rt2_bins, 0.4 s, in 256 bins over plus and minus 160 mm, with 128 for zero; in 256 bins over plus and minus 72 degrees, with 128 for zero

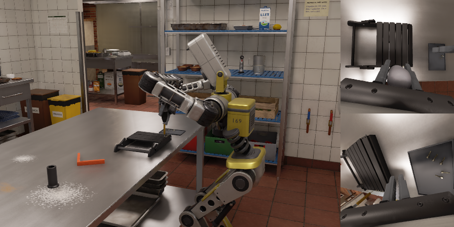R 440 -170 76, 5 51 -86, -5 -86 -51, 8. L 372 6 185, 42 -7 -90, -16 -99 0, 34. Base. Camera -442 1716 653, 40 -89 -24, -91 -41 -1

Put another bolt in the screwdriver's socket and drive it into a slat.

0 119 104 125 102 148 62 235 128 128 128 128 128 128 198 128 128 128
